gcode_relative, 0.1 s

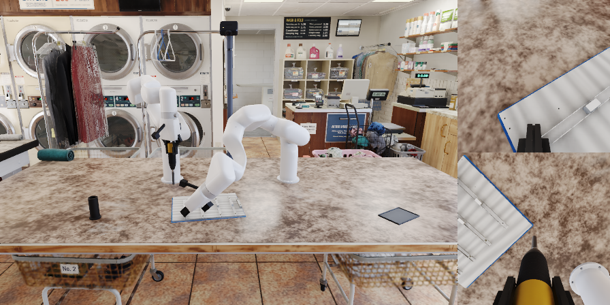R 295 -279 247, 0 2 -100, -57 -82 -1, 35. L 532 -187 41, -28 -65 -71, -92 40 -1, 0. Camera 1715 -6 627, -96 0 -27, 0 100 0

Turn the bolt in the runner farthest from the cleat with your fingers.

T1 G91 G1 X0.0 Y0.0 Z0.0 A0.0 B0.0 C0.0 S0.0
T2 G91 G1 X-0.2 Y0.0 Z2.0
